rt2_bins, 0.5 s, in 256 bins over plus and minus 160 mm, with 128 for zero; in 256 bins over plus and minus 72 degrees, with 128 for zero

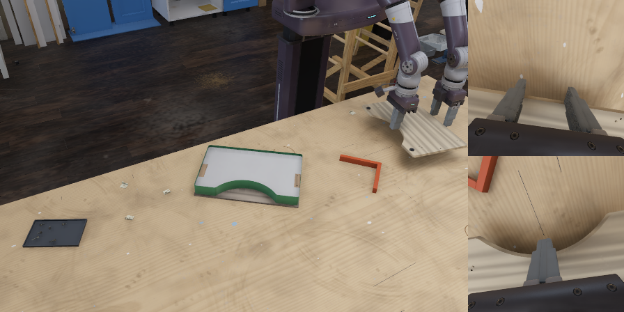R 523 -99 86, -1 -3 -100, -99 17 1, 0. L 556 80 81, 0 2 -100, 98 -17 -1, 60. Base. Camera 1339 -1118 899, -70 36 -62, 46 89 -1

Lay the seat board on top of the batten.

0 128 128 128 128 128 128 254 128 128 128 128 128 128 92 126 110 128
